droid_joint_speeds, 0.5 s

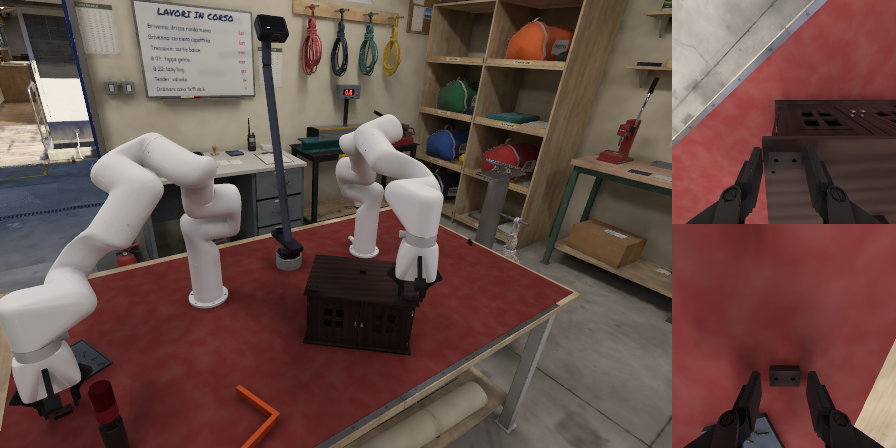R joints -9 29 -47 124 34 40 -87, 328 -729 38, 0 0 -100, 11 -99 0, 47. L joints 66 30 -50 91 24 70 -28, 577 71 206, 0 0 -100, -64 -77 0, 45. Camera 1110 -556 762, -74 52 -42, 55 83 5

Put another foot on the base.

[-0.04, 0.04, 0.05, -0.01, 0.05, -0.03, -0.03, 0.76, 0.28, -0.39, -0.31, 0.43, -0.23, -0.10, 0.22, 0.50]
